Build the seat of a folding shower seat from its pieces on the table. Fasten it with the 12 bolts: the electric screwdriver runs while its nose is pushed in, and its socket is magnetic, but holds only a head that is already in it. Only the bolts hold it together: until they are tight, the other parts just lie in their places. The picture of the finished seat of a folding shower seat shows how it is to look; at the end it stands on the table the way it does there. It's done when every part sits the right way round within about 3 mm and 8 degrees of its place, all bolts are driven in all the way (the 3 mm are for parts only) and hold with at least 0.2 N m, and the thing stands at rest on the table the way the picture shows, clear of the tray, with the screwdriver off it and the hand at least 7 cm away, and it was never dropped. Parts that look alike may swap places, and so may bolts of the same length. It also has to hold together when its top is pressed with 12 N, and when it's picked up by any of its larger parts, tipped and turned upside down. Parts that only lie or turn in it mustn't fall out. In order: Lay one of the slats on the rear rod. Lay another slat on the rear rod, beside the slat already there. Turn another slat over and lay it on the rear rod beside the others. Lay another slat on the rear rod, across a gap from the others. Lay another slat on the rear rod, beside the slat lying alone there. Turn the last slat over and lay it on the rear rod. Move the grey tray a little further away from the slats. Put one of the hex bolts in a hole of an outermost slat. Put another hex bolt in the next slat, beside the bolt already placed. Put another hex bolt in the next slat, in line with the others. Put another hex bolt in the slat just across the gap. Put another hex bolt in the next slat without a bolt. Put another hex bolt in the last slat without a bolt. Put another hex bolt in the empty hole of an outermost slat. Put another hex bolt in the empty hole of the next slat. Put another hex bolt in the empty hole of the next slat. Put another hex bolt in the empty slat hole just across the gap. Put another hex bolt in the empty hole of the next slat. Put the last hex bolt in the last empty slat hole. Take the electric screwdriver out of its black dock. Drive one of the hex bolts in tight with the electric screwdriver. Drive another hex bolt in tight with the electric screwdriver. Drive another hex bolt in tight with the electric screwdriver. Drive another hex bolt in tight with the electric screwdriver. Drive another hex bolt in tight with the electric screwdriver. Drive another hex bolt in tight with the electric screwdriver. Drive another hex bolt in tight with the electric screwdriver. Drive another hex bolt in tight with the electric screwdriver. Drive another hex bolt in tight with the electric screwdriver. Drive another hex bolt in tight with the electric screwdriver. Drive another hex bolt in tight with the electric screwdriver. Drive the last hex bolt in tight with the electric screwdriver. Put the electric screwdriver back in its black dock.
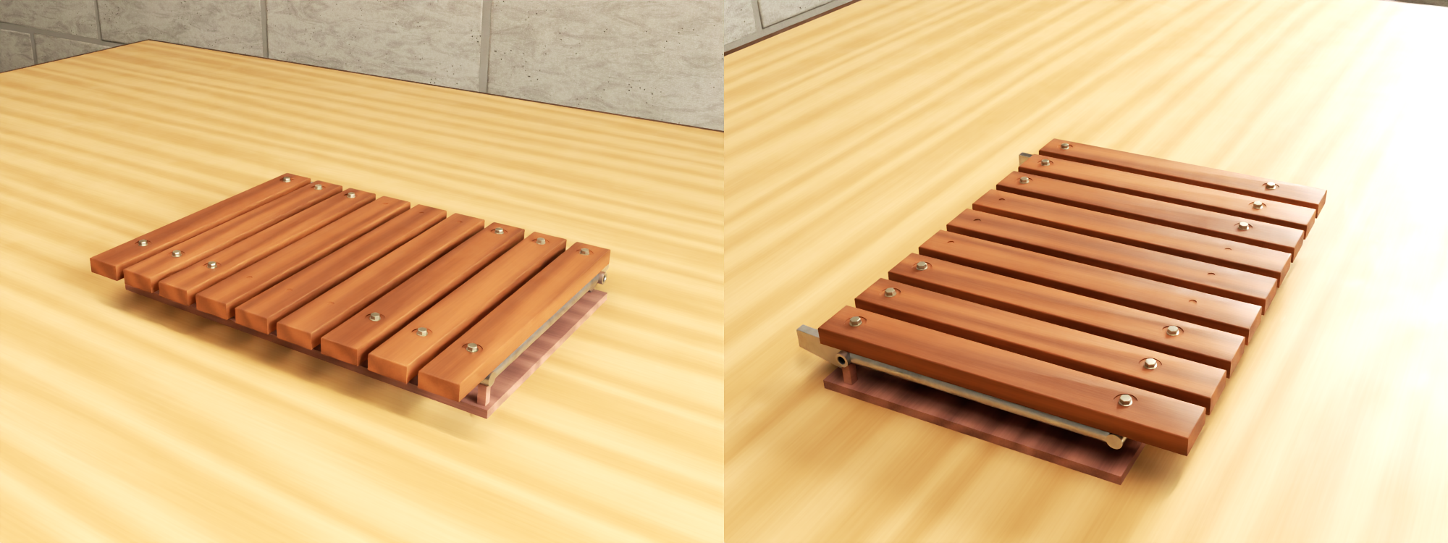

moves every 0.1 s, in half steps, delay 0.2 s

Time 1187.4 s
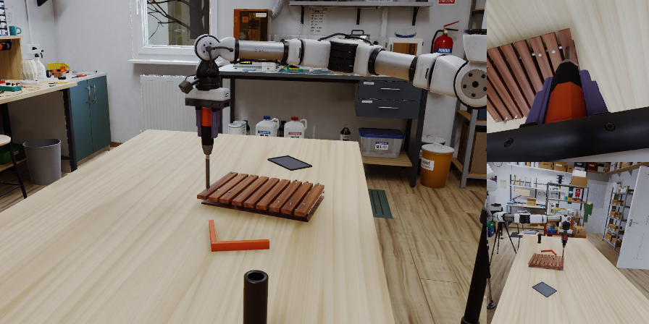C517 R473571548500600500407500538030e564517555

R498506499
hold
R501506498
hold
hold
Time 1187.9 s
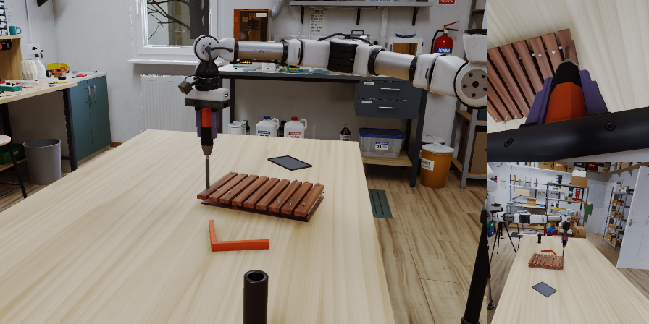C517 R473572548500600500407500538030e563517555

hold
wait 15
R503504500
R503502500
R502500501
R500500500
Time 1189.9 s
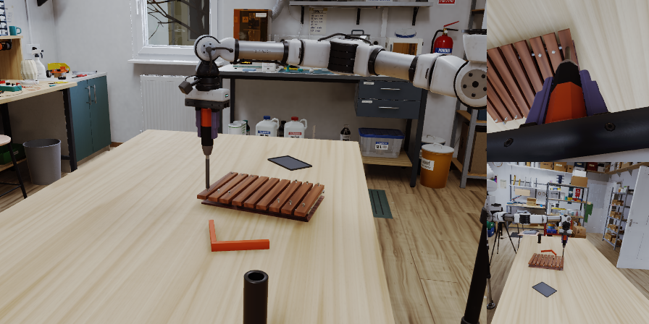C517 R473572548499600500407499538030e564517555

hold
hold
hold
hold
hold
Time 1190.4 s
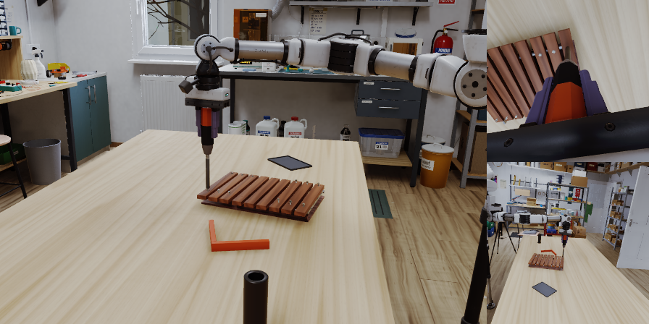C517 R473571548500600500407500538030e564517555

hold
hold
hold
hold
hold
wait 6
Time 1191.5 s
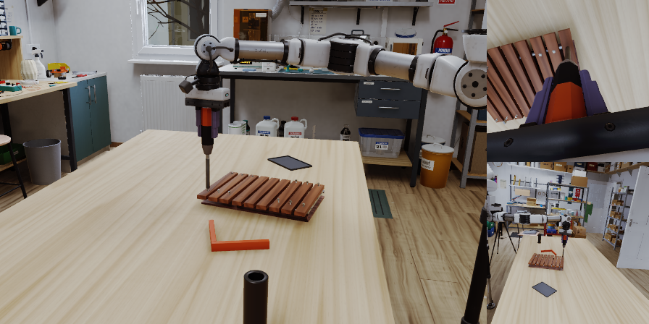C517 R473571548500600500407500538030e564517555

hold
hold
hold
hold
hold
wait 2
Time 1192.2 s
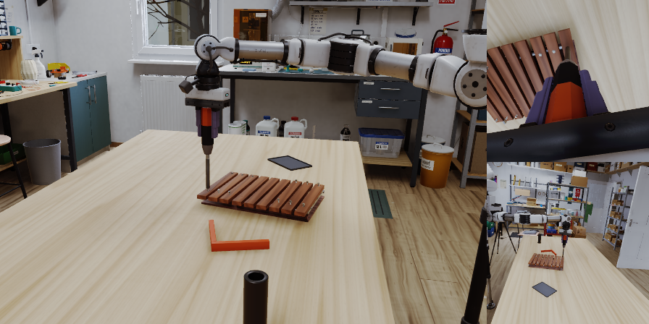C517 R473571548500600500407500538030e564517555

hold
hold
hold
hold
hold
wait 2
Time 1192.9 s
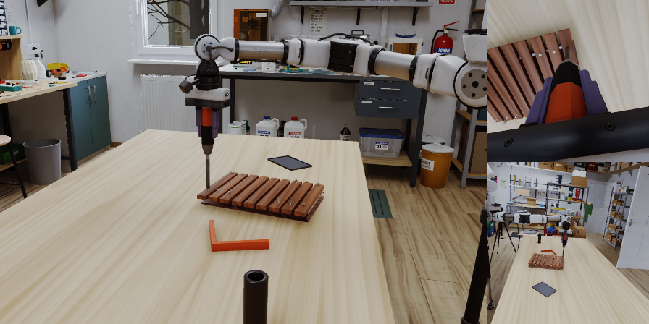C517 R473571548500600500407500538030e564517555

hold
hold
hold
hold
hold
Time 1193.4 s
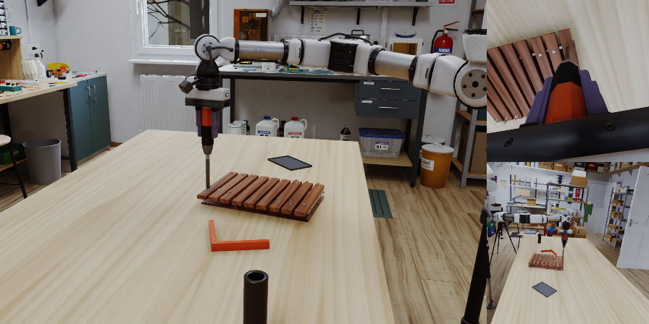C517 R473571548500600500407500538030e564517555

R500500500
R500498500
R500494500
R500492500
R500490500
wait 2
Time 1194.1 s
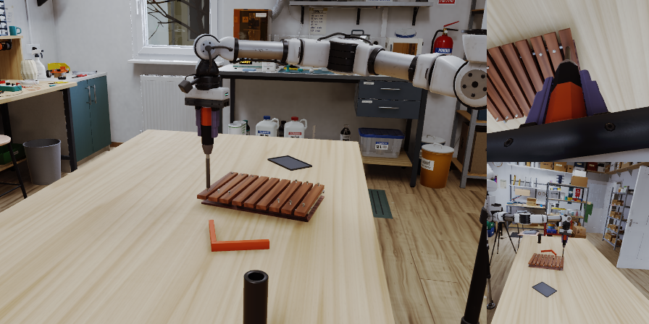C517 R473571548500600500407500538030e563516555

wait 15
R500496500
R500494500
R500490503
R502486504
R504484505
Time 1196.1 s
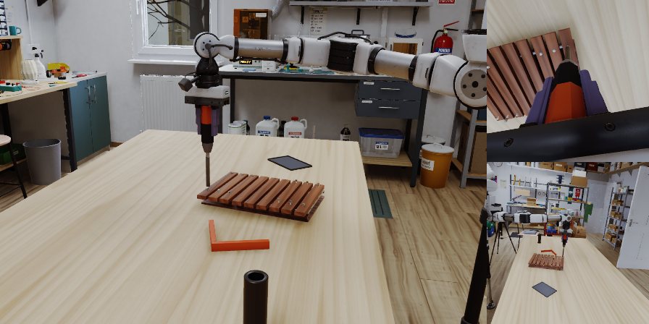C517 R473570548500600500407500538030e563516555

R505484506
R504488505
R502492504
R500496500
hold
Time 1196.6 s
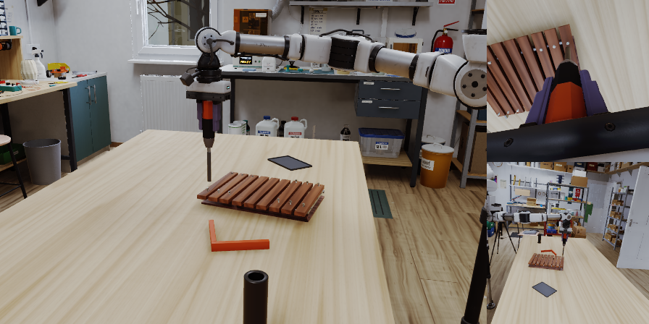C517 R474567549500600500407500538030e564515555

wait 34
R500498500
R498500499
R498502496
R498504493
R496506495
